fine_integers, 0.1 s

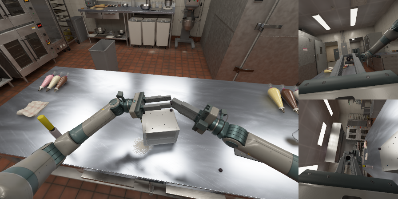R 546 -34 352, 43 90 13, 0 14 -99, 18. L 543 -8 359, 0 -96 29, -100 0 0, 34. Camera 137 12 752, 71 11 -69, 15 -99 0
54607,-3379,35176,-14047,3652,-3098,1788,54328,-803,35940,9917,-9918,13374,3417

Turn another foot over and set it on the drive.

54608,-3370,35180,-14047,3651,-3098,978,54334,-757,35942,9919,-9920,13377,917
